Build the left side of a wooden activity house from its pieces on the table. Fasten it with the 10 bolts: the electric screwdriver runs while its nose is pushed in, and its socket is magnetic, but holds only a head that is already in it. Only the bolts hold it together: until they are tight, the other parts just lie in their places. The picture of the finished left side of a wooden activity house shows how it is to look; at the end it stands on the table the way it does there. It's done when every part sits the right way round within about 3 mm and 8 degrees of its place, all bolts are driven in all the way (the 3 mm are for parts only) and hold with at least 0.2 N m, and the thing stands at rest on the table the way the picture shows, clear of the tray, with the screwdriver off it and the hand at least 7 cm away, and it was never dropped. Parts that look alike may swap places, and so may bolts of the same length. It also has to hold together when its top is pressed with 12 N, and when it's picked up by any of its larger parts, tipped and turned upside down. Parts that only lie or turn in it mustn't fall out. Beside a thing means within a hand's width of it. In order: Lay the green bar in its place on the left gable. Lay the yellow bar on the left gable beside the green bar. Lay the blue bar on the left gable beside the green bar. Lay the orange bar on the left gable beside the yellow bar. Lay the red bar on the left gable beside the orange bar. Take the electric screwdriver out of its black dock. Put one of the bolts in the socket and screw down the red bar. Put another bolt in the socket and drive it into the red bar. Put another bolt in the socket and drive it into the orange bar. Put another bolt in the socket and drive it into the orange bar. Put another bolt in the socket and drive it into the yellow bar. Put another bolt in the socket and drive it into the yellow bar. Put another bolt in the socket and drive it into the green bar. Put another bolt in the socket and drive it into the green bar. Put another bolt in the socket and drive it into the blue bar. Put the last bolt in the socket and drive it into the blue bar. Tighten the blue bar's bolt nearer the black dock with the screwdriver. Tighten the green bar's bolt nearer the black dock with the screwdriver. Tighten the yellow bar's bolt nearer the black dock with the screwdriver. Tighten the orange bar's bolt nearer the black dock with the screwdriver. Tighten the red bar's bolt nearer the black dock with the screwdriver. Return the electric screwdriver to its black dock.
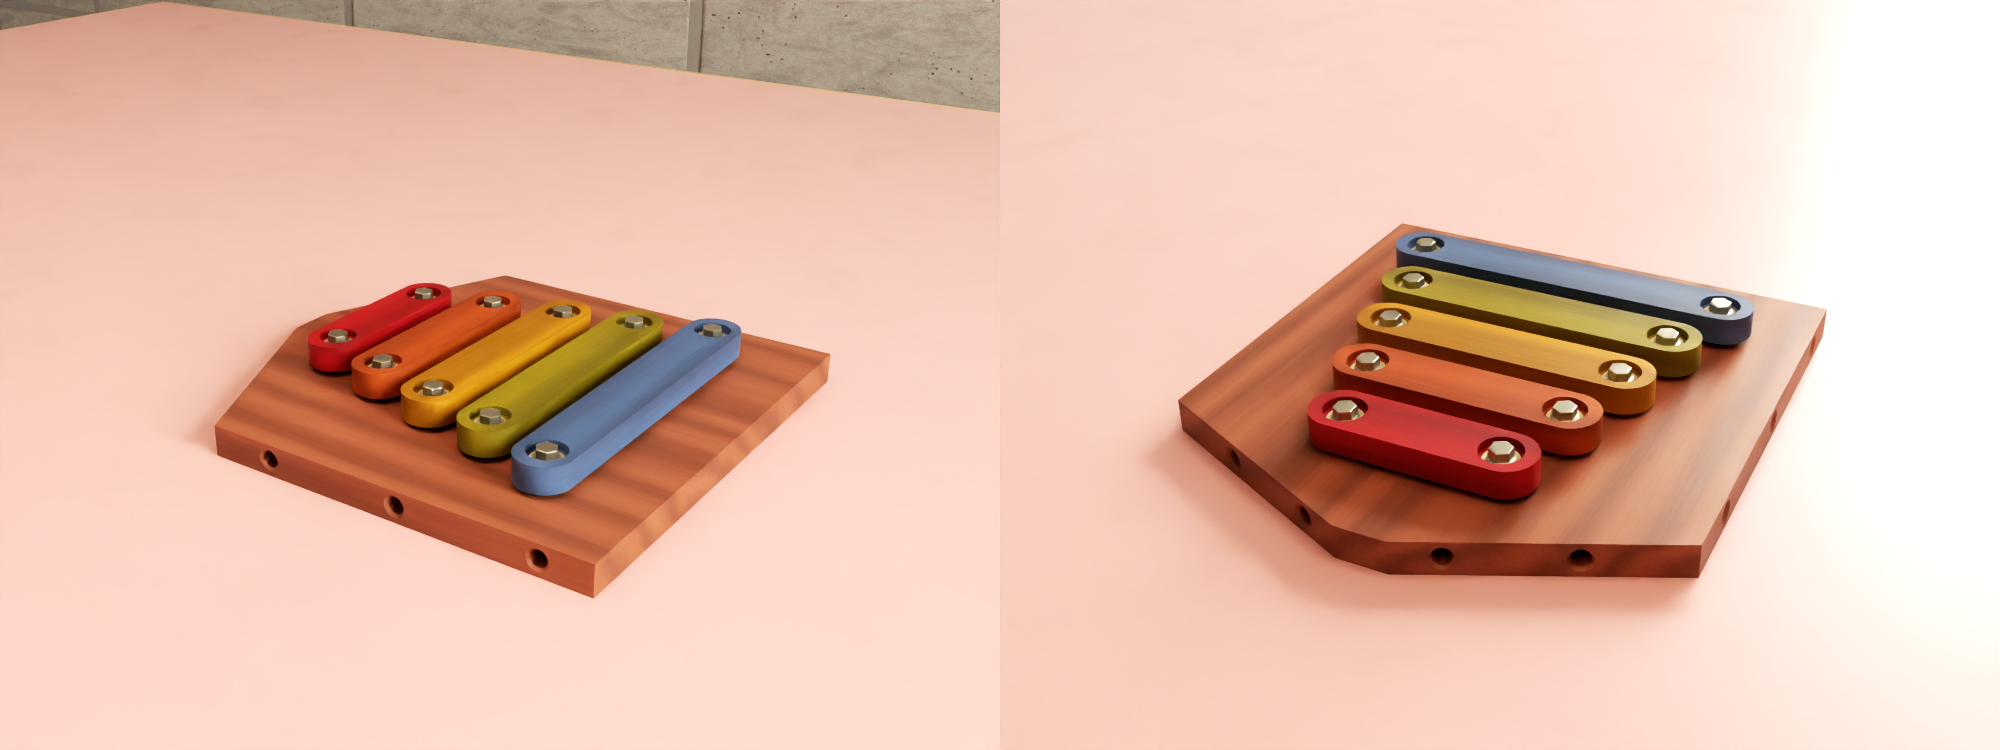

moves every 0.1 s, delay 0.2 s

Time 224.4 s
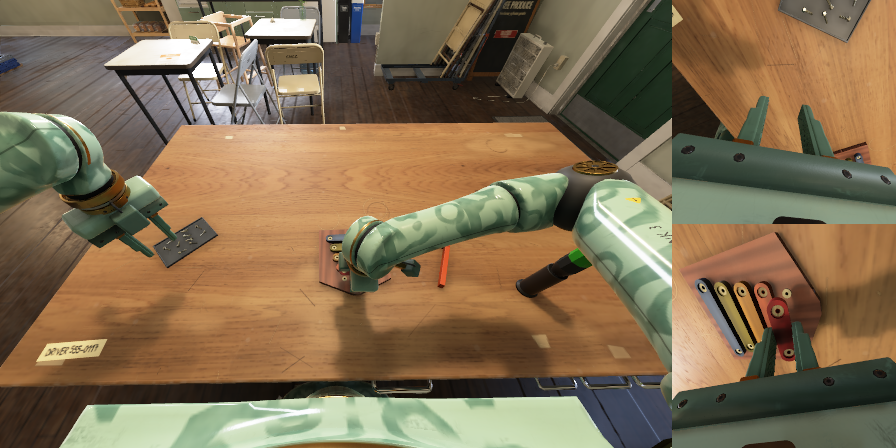C552 R509621307498596528503528404020e580553302 L411593308500600500559500581036e364550254

R500503499
hold
hold
hold
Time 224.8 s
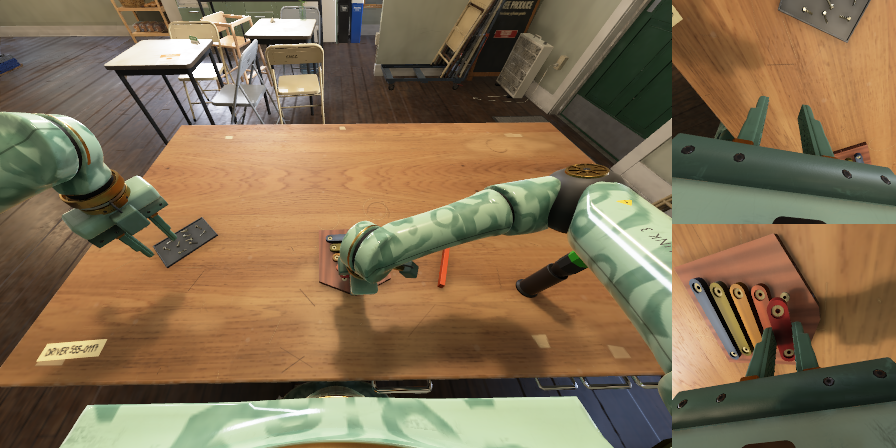C552 R509623307498596528505528404020e580554301 L411593308500600500559500581036e364550254

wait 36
R500500500
R500503500
R500507500
R501511500
R501513500
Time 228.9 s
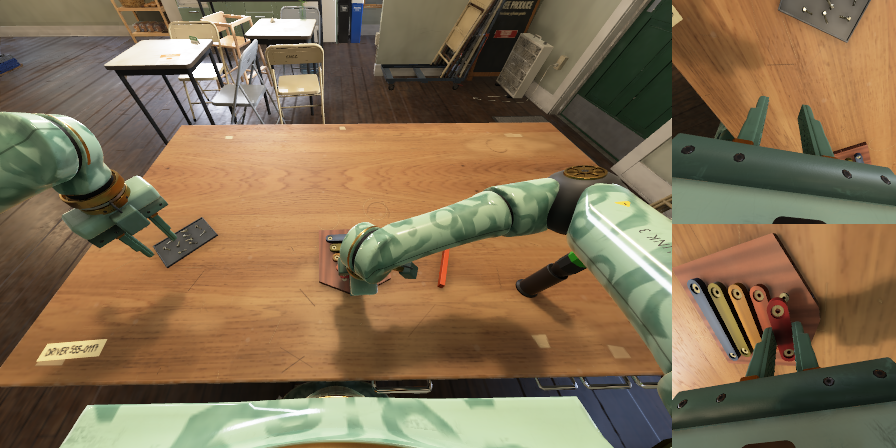C552 R509625307498596528504528404020e580555301 L411593308500600500559500581036e364550254

R500512500
R499508500
R500505499
R500503499
